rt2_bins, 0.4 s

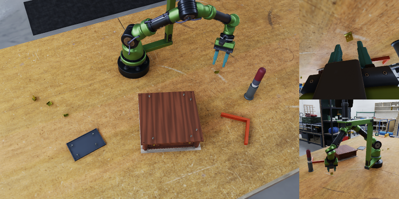R 205 396 61, 32 -30 -90, 70 72 1, 40. Camera 943 -341 1097, -53 24 -81, 41 91 1

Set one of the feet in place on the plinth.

0 123 128 117 108 107 188 147
